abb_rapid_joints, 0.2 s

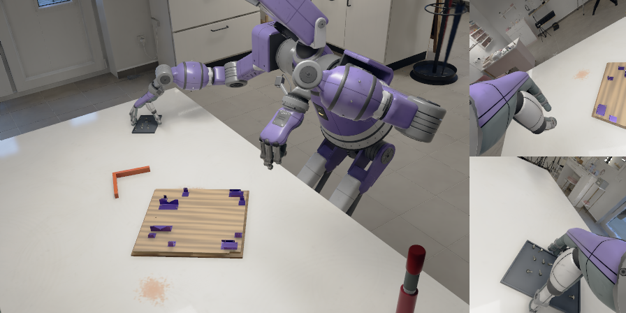R joints 32 54 18 81 43 -66 23, 470 -594 18, 2 10 -99, 78 -62 -4, 96, tips 15 -8 124, 21 104 125, 4 102 125, -12 102 121. L joints 152 78 -92 120 79 -90 55, 471 331 319, 0 0 -100, -97 -25 0, 5, tips 15 -32 124, 15 -62 125, 7 -44 74, -10 -41 66. Torso joints 356. Base. Camera 1039 1140 983, -41 -73 -55, -85 52 -6
T_ROB_R: MoveAbsJ [32.3,54.1,18.3,81.1,43.3,-65.8,23.0], vmax, fine, tool0;
T_ROB_R: g_MoveTo 96.0;
T_ROB_R: Set_thumb [14.9,-8.3,124.2];
T_ROB_R: Set_index [21.1,104.5,124.6];
T_ROB_R: Set_middle [3.8,102.5,125.3];
T_ROB_R: Set_ring [-12.1,102.4,121.4];
T_ROB_L: MoveAbsJ [151.9,77.9,-92.2,120.3,78.6,-89.8,54.9], vmax, fine, tool0;
T_ROB_L: g_MoveTo 5.4;
T_ROB_L: Set_thumb [15.0,-32.3,124.2];
T_ROB_L: Set_index [15.4,-61.6,125.1];
T_ROB_L: Set_middle [6.7,-43.8,74.0];
T_ROB_L: Set_ring [-9.8,-40.5,66.2];
Set_torso [356.2];
Set_base [0.0,0.0,0.0];

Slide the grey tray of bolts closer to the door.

T_ROB_R: MoveAbsJ [26.9,53.1,21.7,86.2,43.7,-68.0,25.1], vmax, fine, tool0;
T_ROB_R: g_MoveTo 80.7;
T_ROB_R: Set_thumb [14.9,-8.9,124.2];
T_ROB_R: Set_index [21.2,103.2,125.3];
T_ROB_R: Set_middle [3.8,88.8,126.4];
T_ROB_R: Set_ring [-11.6,100.7,121.7];
T_ROB_L: MoveAbsJ [151.9,77.9,-92.2,120.4,78.6,-89.8,54.9], vmax, fine, tool0;
T_ROB_L: Set_thumb [15.2,-31.6,124.1];
T_ROB_L: Set_middle [6.7,-43.7,74.0];
T_ROB_L: Set_ring [-9.8,-40.6,65.7];
Set_base [0.1,-0.2,0.0];
